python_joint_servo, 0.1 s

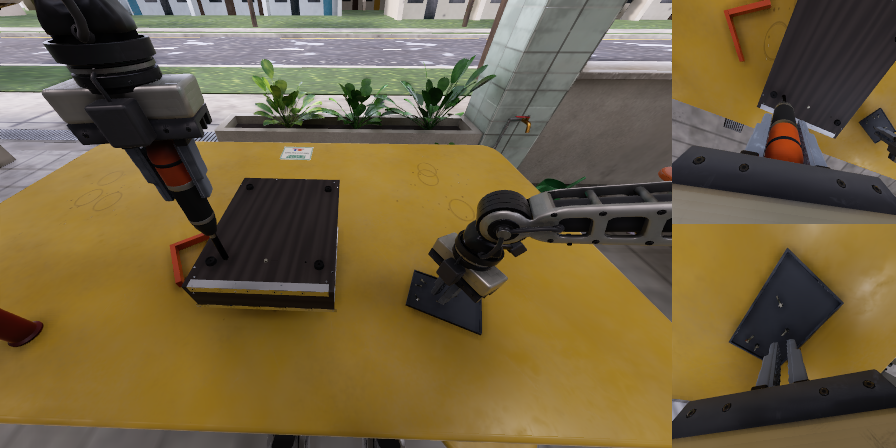R joints 102 57 -125 122 -93 62 126, 343 -216 42, -4 10 -99, -90 -44 0, 11. L joints 117 52 -90 115 -66 102 -105, 360 196 294, 0 0 -100, 16 -99 0, 34. Torso joints 352. Base. Head 0 45. Camera 121 0 467, 71 0 -71, 0 -100 0
right.servo_j([1.777, 1.001, -2.177, 2.133, -1.620, 1.081, 2.204])
right.gripper.move(0.011)
left.servo_j([2.043, 0.904, -1.576, 2.006, -1.147, 1.776, -1.837])
left.gripper.move(0.034)
torso.move(0.352)
base.move(0.000, 0.000, 0.000)
head.move(0.000, 0.787)

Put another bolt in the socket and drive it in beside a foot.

right.servo_j([1.775, 0.993, -2.169, 2.121, -1.601, 1.099, 2.029])
left.servo_j([2.036, 0.911, -1.580, 2.017, -1.156, 1.766, -1.837])
left.gripper.move(0.024)
head.move(0.003, 0.787)
